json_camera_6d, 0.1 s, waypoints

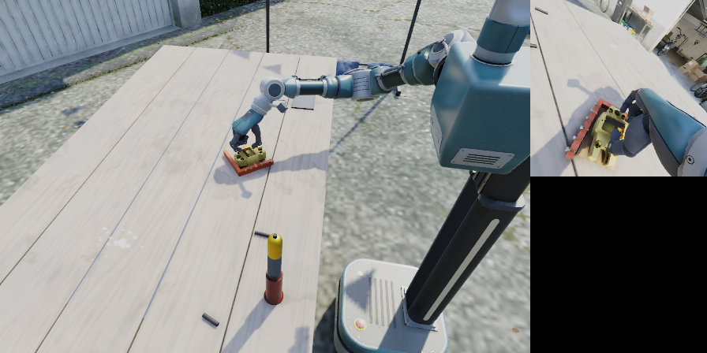R -63 -88 1153, 0 83 56, -88 26 -39, 21, tips 17 22 107, 17 72 108, 7 43 73, -10 40 65, -21 39 59. Base. Camera 1538, -1 -73 -69
{"arm": {"position": [-0.063, -0.088, 1.153], "rotation": [0.472, 0.492, -0.732, -0.882, 0.265, -0.390], "gripper": 0.021, "thumb": [0.017, 0.022, 0.107], "index": [0.017, 0.072, 0.108], "middle": [0.007, 0.043, 0.073], "ring": [-0.010, 0.040, 0.065], "little": [-0.021, 0.039, 0.059]}, "base": [0.000, 0.000, 0.000]}

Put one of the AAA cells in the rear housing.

{"arm": {"position": [-0.035, -0.110, 1.155], "rotation": [0.477, 0.588, -0.653, -0.875, 0.389, -0.289], "gripper": 0.042, "thumb": [0.014, 0.008, 0.119], "index": [0.015, 0.087, 0.121], "middle": [0.006, 0.043, 0.074], "ring": [-0.010, 0.040, 0.065], "little": [-0.022, 0.039, 0.060]}, "base": [0.000, 0.000, 0.000]}
